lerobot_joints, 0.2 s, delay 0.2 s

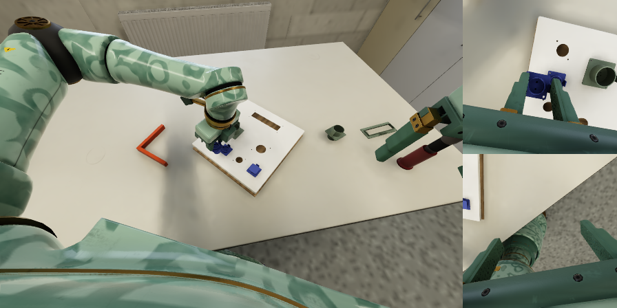R joints 122 61 -86 131 -111 124 -151, 370 -241 287, 0 0 -100, 0 -100 0, 110. L joints 101 31 -101 117 -137 112 114, 439 140 109, 9 20 -98, 90 -44 -1, 31. Torso joints 253. Base. Head 15 58. Camera 169 18 512, 51 14 -85, 26 -97 0
{"right_j1.pos": 122.4, "right_j2.pos": 60.8, "right_j3.pos": -86.4, "right_j4.pos": 130.6, "right_j5.pos": -111.0, "right_j6.pos": 124.1, "right_j7.pos": -151.3, "right_grip.pos": 100, "left_j1.pos": 101.1, "left_j2.pos": 31.4, "left_j3.pos": -101.0, "left_j4.pos": 117.0, "left_j5.pos": -137.4, "left_j6.pos": 111.5, "left_j7.pos": 114.0, "left_grip.pos": 28, "t1.pos": 252.9, "forward.pos": 0.0, "left.pos": 0.0, "turn_left.pos": 0.0, "pan.pos": 14.9, "tilt.pos": 58.0}

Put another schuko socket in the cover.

{"right_j1.pos": 122.3, "right_j2.pos": 60.8, "right_j3.pos": -86.2, "right_j4.pos": 130.7, "right_j5.pos": -110.9, "right_j6.pos": 123.9, "right_j7.pos": -151.1, "right_grip.pos": 100, "left_j1.pos": 102.5, "left_j2.pos": 10.8, "left_j3.pos": -106.2, "left_j4.pos": 105.1, "left_j5.pos": -141.8, "left_j6.pos": 118.8, "left_j7.pos": 119.2, "left_grip.pos": 25, "t1.pos": 252.9, "forward.pos": 0.0, "left.pos": 0.0, "turn_left.pos": 0.0, "pan.pos": 14.9, "tilt.pos": 58.0}
